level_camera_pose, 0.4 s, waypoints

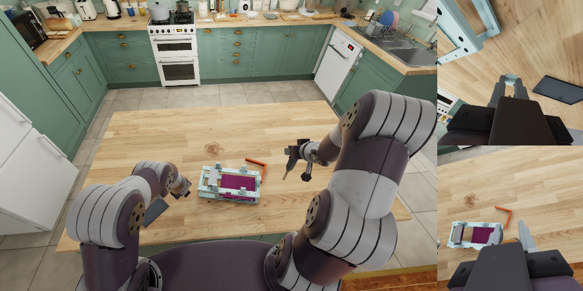R 301 601 479, -5 77 64, 100 0 7, 35. L -189 871 442, -17 90 39, -65 20 -74, 22. Base. Camera 952, 0 76 65, 100 0 0
R575650370495577564600500507035 L453718361483590539435520426022 B500500500

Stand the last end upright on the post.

R575650370496577564600500507031 L456708362514596525466528410020
